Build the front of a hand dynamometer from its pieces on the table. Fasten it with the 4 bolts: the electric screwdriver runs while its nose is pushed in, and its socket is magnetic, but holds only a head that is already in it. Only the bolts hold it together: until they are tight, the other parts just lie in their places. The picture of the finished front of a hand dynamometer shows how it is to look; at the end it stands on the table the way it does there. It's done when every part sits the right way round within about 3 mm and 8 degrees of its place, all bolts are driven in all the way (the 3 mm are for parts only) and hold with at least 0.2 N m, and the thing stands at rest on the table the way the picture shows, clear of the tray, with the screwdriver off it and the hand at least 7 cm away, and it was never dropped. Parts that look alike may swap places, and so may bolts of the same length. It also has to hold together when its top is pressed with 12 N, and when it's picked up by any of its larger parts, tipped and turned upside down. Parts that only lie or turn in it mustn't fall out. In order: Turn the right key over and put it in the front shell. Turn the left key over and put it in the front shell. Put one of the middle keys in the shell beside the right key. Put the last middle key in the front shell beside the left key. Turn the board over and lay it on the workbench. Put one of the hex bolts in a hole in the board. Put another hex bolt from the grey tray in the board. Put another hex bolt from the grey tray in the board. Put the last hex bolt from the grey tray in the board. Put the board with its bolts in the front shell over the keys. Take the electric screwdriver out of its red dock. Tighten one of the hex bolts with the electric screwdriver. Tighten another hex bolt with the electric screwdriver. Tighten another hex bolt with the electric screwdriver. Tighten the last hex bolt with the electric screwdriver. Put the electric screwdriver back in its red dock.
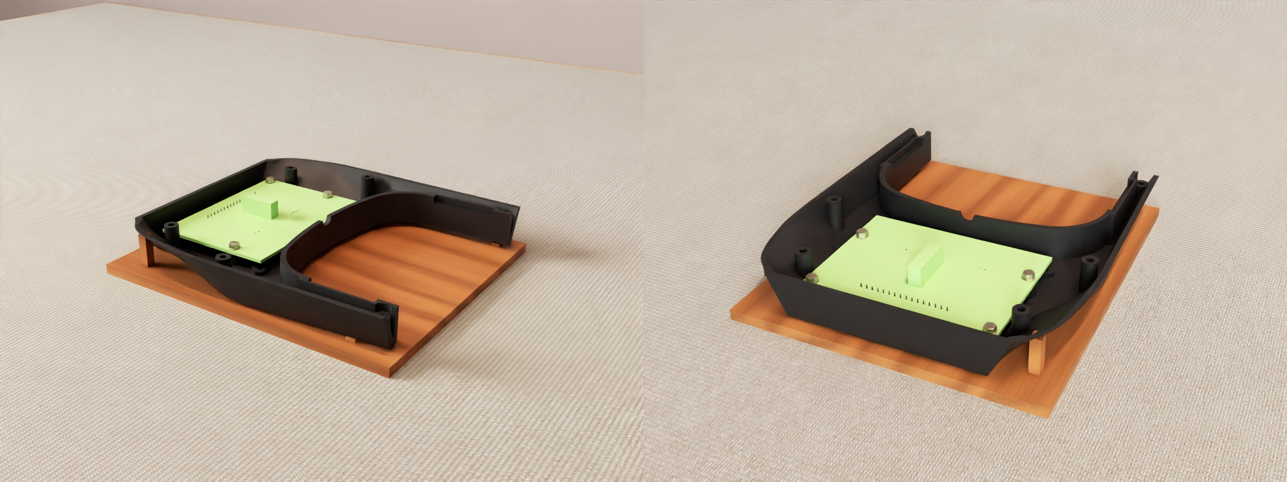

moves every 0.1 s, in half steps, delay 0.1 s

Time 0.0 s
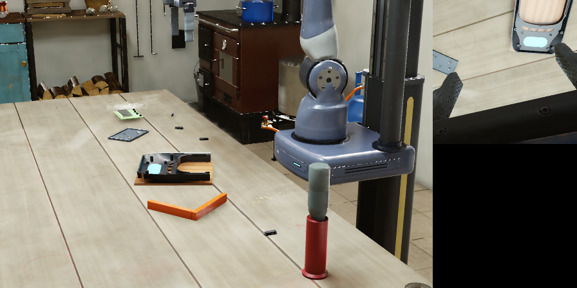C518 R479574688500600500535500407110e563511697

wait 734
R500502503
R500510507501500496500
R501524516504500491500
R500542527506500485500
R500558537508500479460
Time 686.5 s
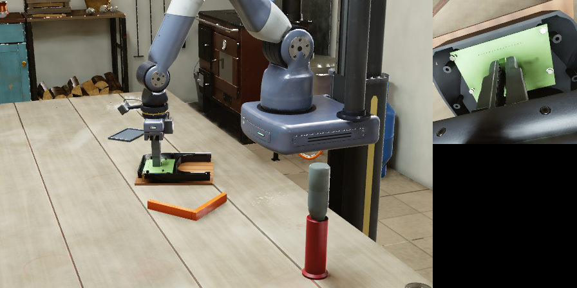C518 R463652661501600500500500600006e493516675

hold
hold
hold
hold
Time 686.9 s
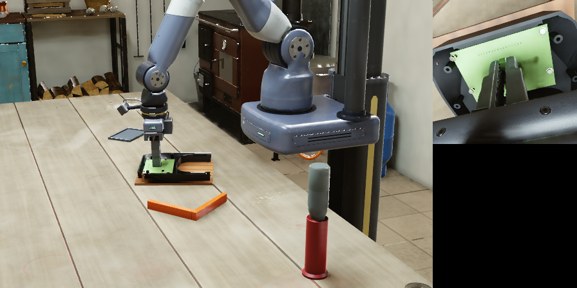C518 R463652661501600500500500600006e492516675

hold
hold
hold
hold
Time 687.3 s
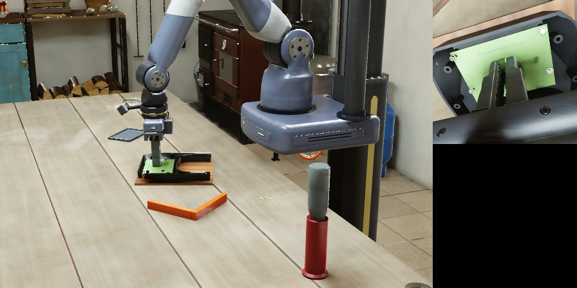C518 R463652661501600500500500600006e492516675

hold
hold
hold
hold
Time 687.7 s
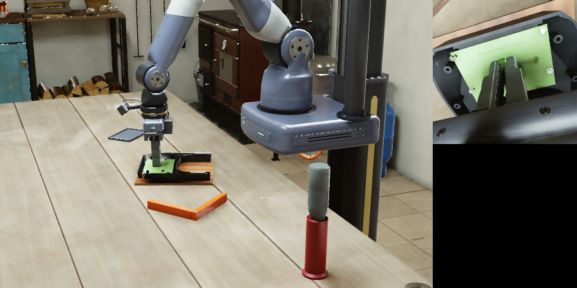C518 R463652661501600500500500600006e492516675

hold
hold
hold
hold
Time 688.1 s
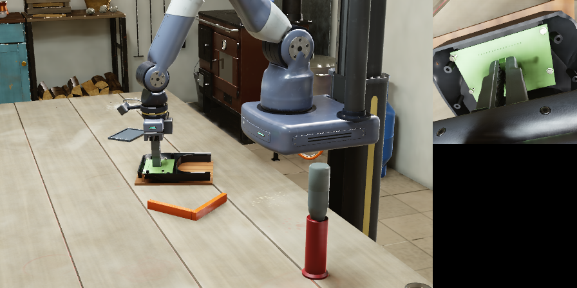C518 R463652661501600500500500600006e492516675

hold
hold
hold
hold
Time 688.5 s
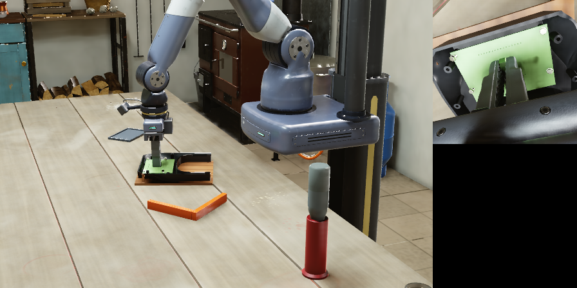C518 R463652661501600500500500600006e492516675

hold
hold
hold
hold
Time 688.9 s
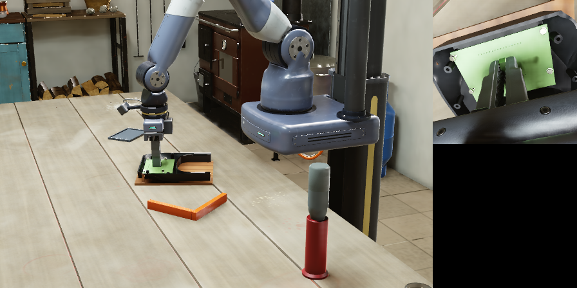C518 R463652661501600500500500600006e492516675

hold
hold
hold
hold
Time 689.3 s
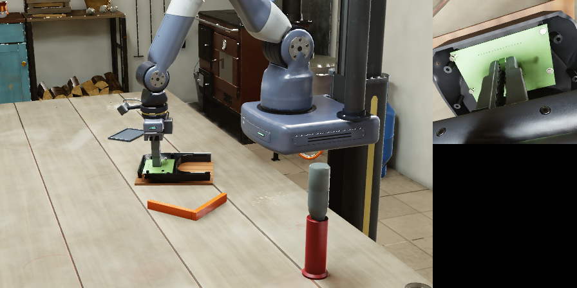C518 R463652661501600500500500600006e492516675

R498502499
hold
R500502497500502503500
hold
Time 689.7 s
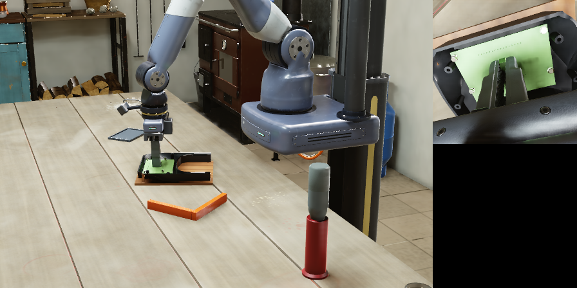C518 R463652661500600501500499600006e493516675

hold
hold
hold
hold
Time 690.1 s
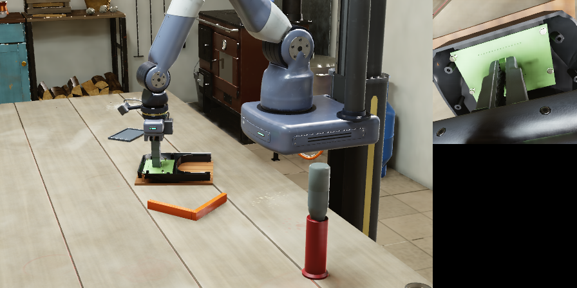C518 R463652661500600501500499600006e493516675

hold
hold
hold
hold
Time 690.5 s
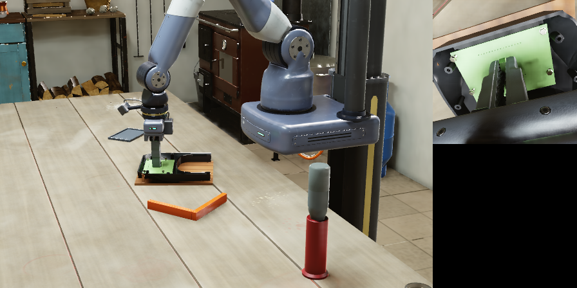C518 R463652661500600501500499600006e493516675

hold
hold
hold
hold
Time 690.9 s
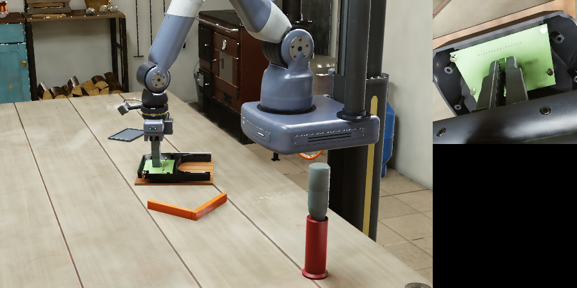C518 R463652661500600501500499600006e493516675

hold
hold
hold
hold
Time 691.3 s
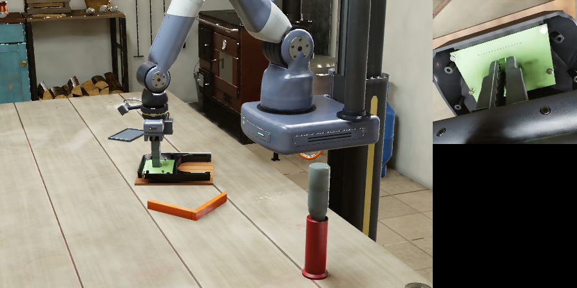C518 R463652661500600501500499600006e493516675

hold
hold
hold
hold
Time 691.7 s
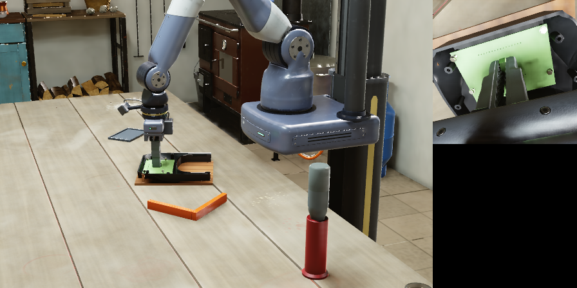C518 R463652661500600501500499600006e493516675

hold
hold
hold
hold
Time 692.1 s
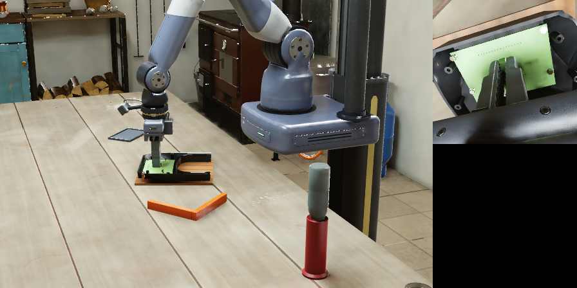C518 R463652661500600501500499600006e493516675

hold
hold
hold
hold
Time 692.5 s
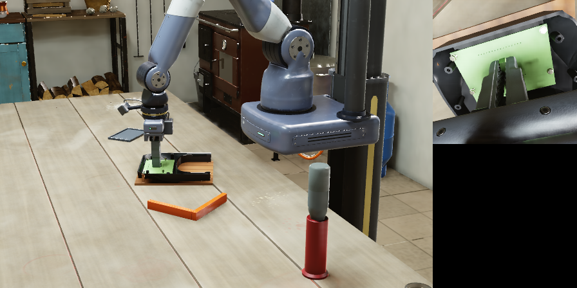C518 R463652661500600501500499600006e493516675

hold
hold
hold
hold
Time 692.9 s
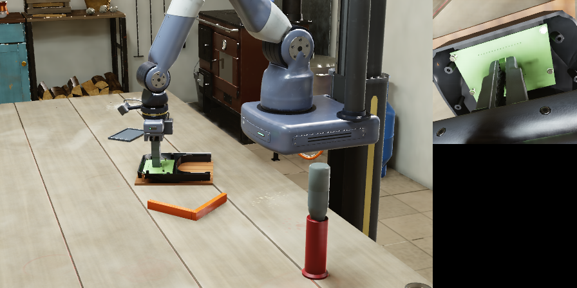C518 R463652661500600501500499600006e493516675

hold
hold
hold
hold
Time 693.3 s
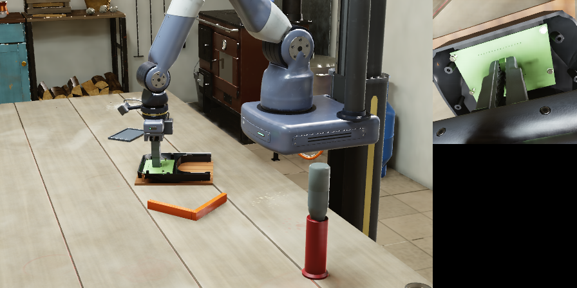C518 R463652661500600501500499600006e493516675

hold
hold
hold
hold
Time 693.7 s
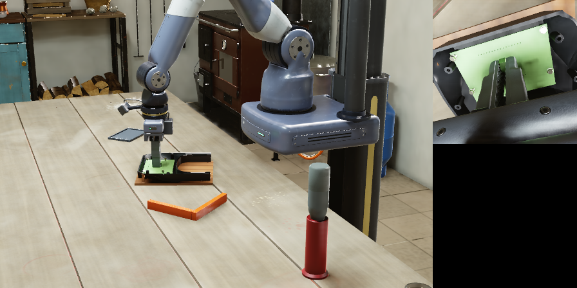C518 R463652661500600501500499600006e493516675

hold
hold
hold
hold
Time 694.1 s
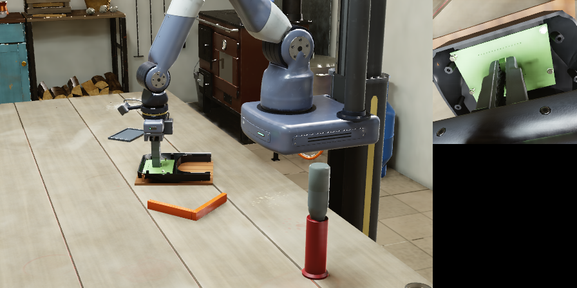C518 R463652661500600501500499600006e493516675

hold
hold
hold
hold
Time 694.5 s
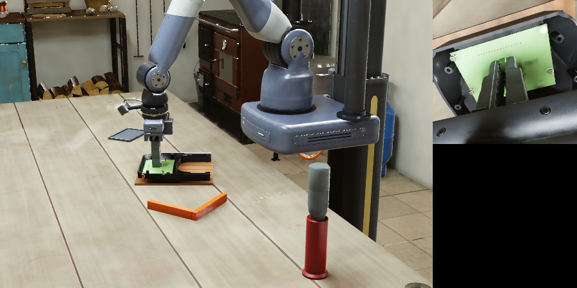C518 R463652661500600501500499600006e493516675

hold
hold
hold
hold
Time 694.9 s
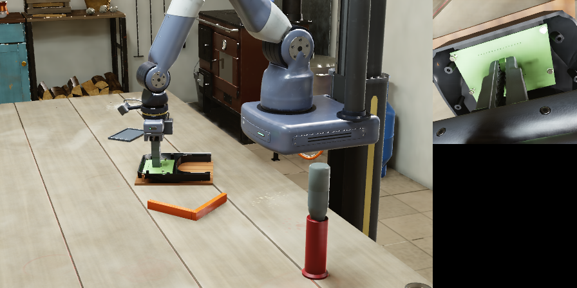C518 R463652661500600501500499600006e493516675

hold
hold
hold
hold
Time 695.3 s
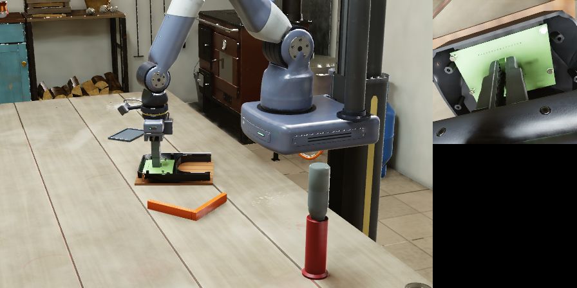C518 R463652661500600501500499600006e493516675

hold
hold
hold
hold
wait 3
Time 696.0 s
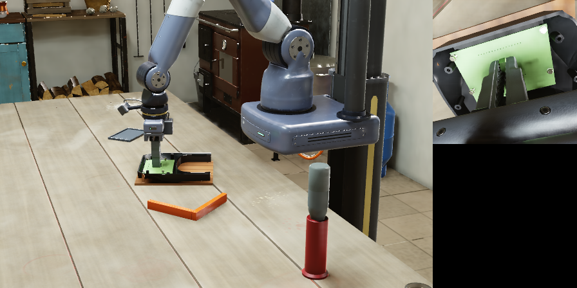C518 R463652661500600501500499600006e493516675

hold
hold
hold
hold
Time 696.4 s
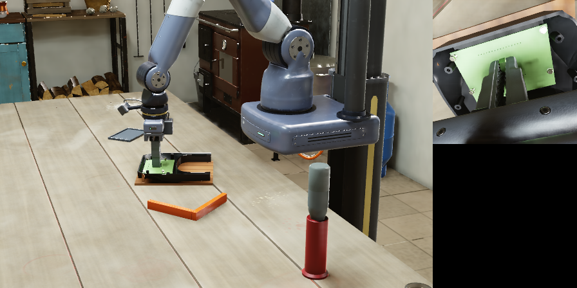C518 R463652661500600501500499600006e493516675

hold
hold
hold
hold
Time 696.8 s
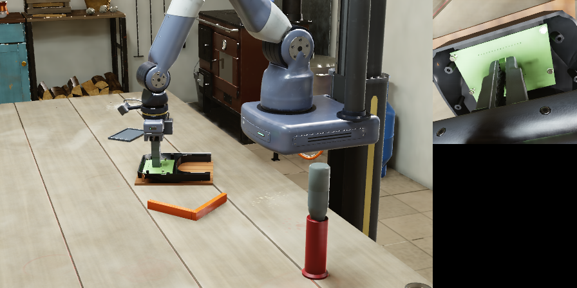C518 R463652661500600501500499600006e493516675

R500500500
hold
hold
hold
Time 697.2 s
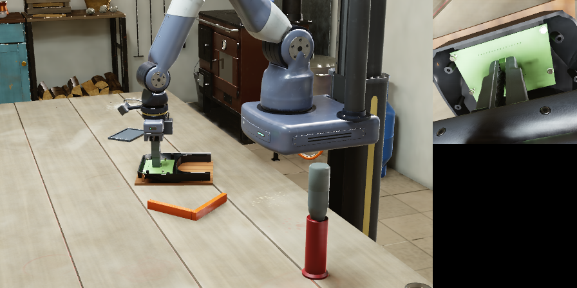C518 R463652661500600501500499600006e493516675

hold
hold
hold
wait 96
R500500500500500500514
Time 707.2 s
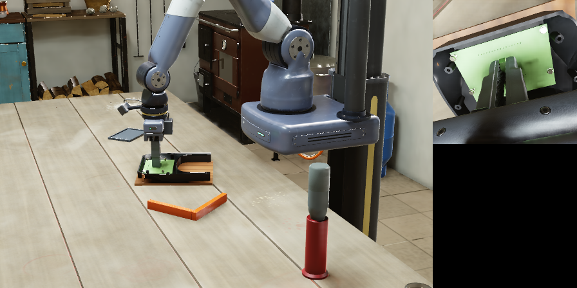C518 R463652661500600501500499600006e493516675

R500500500500500500510
hold
hold
hold
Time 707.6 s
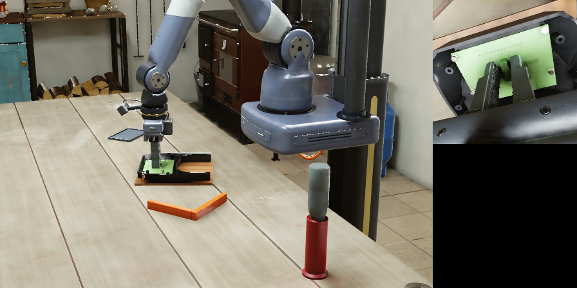C518 R463652660500600501500499600016e493516674

hold
hold
hold
hold
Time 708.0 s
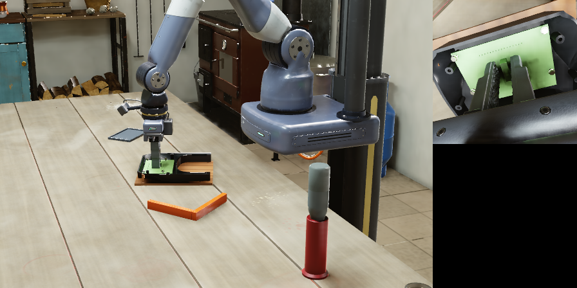C518 R463652660500600501500499600016e493516674

hold
hold
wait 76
R502496501
R502490501
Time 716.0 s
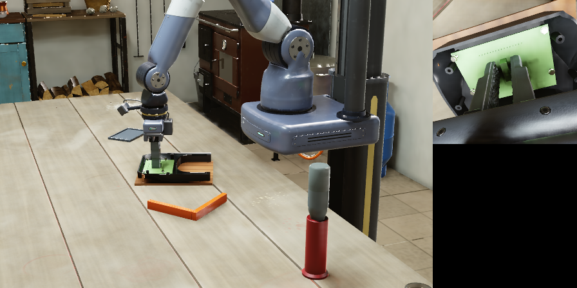C518 R463652660500600501500499600016e493516675

R500482503
R500472503
R502468501
R502474501
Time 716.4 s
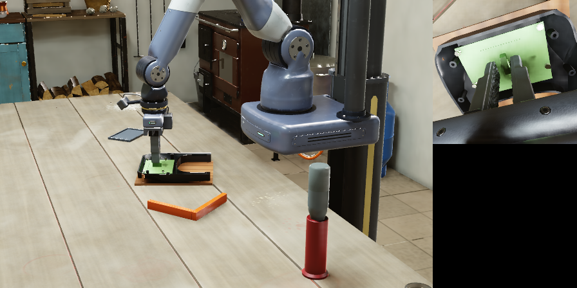C518 R463646660500600501500499600016e496512676

R500484500
R499492502
hold
hold
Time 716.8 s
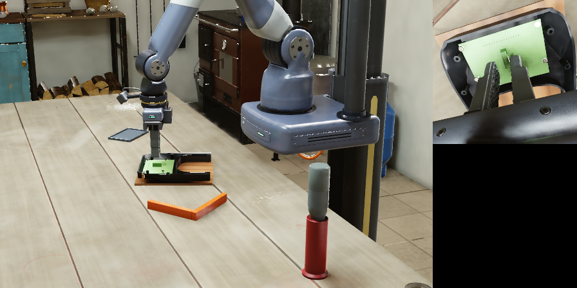C518 R462645660500600501500499600016e497511677

R502500501
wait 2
B499501500
B496508500
B490519500
B483531500
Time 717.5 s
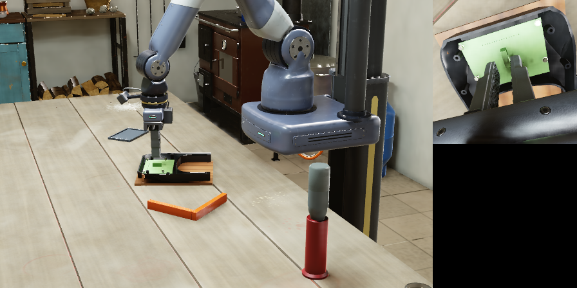C518 R464645659500600501500499600016e501511674

B478541501
B474548501
B472552501
B470555501
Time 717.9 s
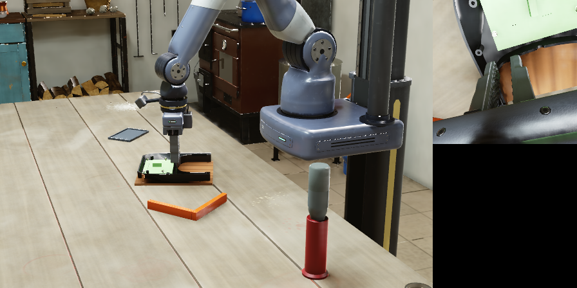C518 R483645643500600501500499600016e518511659

B471553501
B474547500
B478542500
B483532501
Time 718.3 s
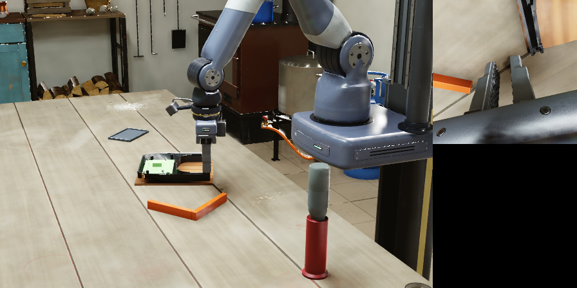C518 R502645627500600501500499600016e536511643

B488522501
hold
hold
hold
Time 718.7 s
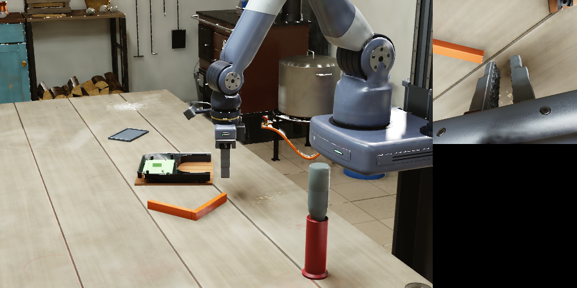C518 R506645623500600501500499600016e541511639

hold
hold
hold
hold
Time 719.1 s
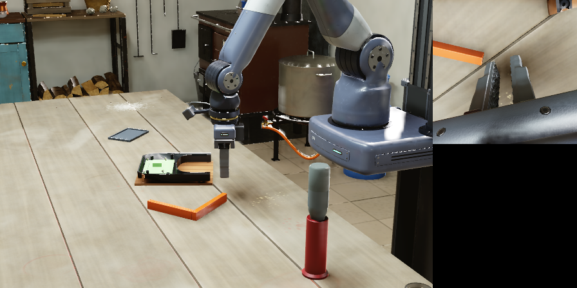C518 R506645623500600501500499600016e541511639

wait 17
R504492495
R507480488500498500500
R513458475500494500500
R519434464500492500500
R522422457500490500500
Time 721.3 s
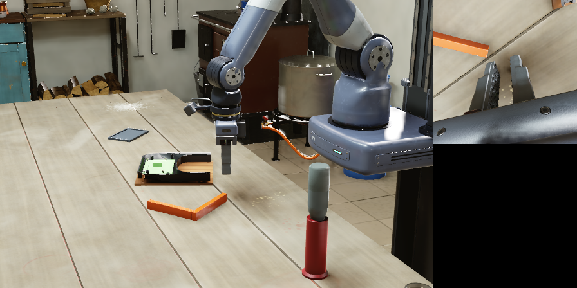C518 R508638619500600501497499600016e548506639

R523420452500488500500
R525420449498488499500
R530414442498488499540
R532420436500486500540
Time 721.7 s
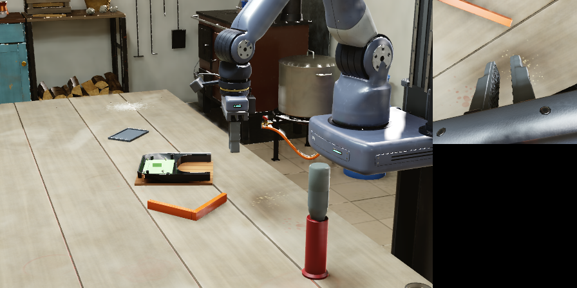C518 R513620607500600501488499599017e562499641

R532430429500486500540
R531440424498484499540
R531448421498482499534
R535454419498482499500
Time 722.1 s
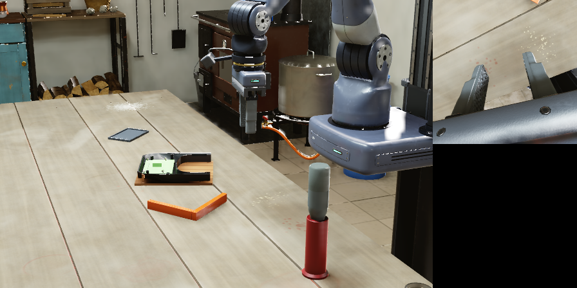C518 R521604589500600500475499597057e569497639

R540458418498482499500
R543458417498482499500
R541456414500480500500
R541460411500480500500
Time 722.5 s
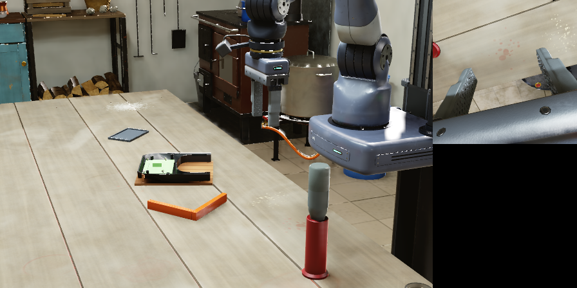C518 R529596573500600500463500593073e572499633

R540466408498482499500
R540476405498482499500
R540488405498480499500
R539510410498480499500
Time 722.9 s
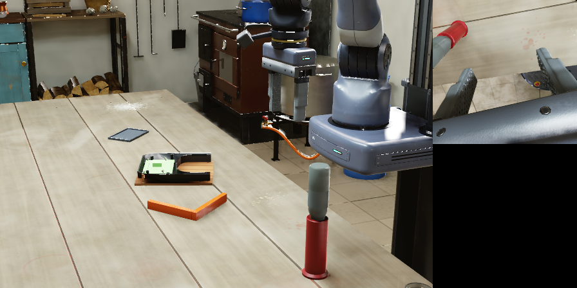C518 R537590552500600500450500587073e573504621

R541528414498482499500
R538538421498482499500
R531538431497484500500
R521530448497488500500
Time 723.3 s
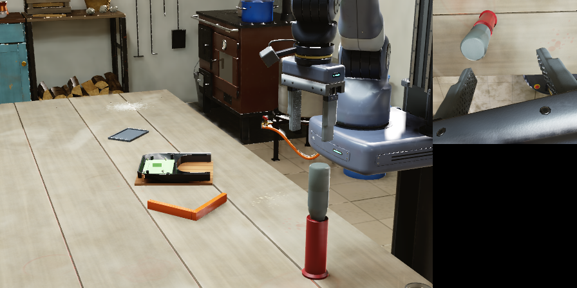C518 R546597531500600500437500578073e573513607

R512522467
R506512485498496499500
R504502495
hold
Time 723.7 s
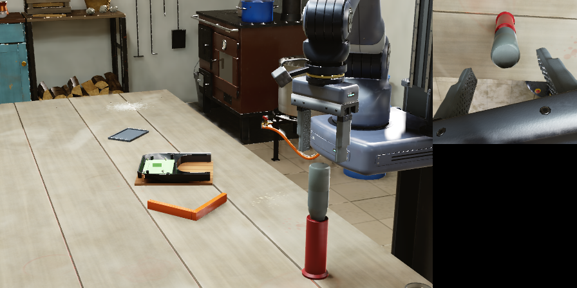C518 R548601526501600500435501576073e573517603

R500498503
hold
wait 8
R500498503500500500484
R499504502
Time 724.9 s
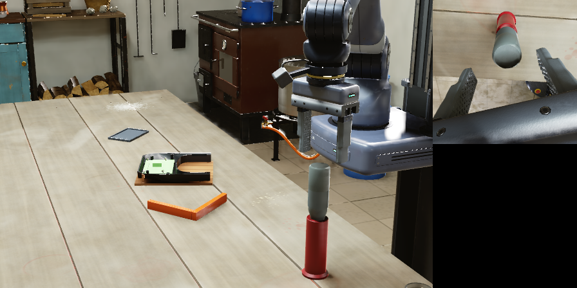C518 R548601526501600499435501576073e573517603

R497512500
R494526501
R492538504
R495550504
